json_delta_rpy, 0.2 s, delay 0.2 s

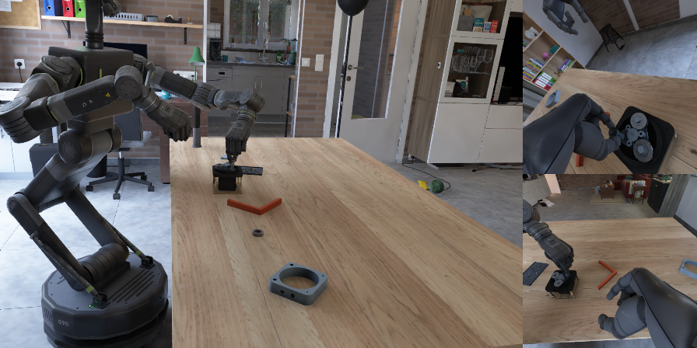R 508 -259 244, -20 55 -82, 97 20 -10, 15, tips 15 26 124, 15 68 126, 7 43 74, -10 40 66, -21 39 59. L 583 -9 123, -2 -1 -100, 5 100 -2, 5, tips 16 -32 124, 16 -61 126, 7 -44 66, -10 -42 59, -22 -41 54. Base. Camera 1132 -1343 536, -30 90 -31, 94 33 5

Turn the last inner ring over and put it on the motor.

{"right": {"position": {"x": -3.6, "y": -5.6, "z": 7.1}, "rotation": {"roll": -7.1, "pitch": -3.8, "yaw": 2.2}, "grip": 0.16}, "left": {"grip": 0.00}}
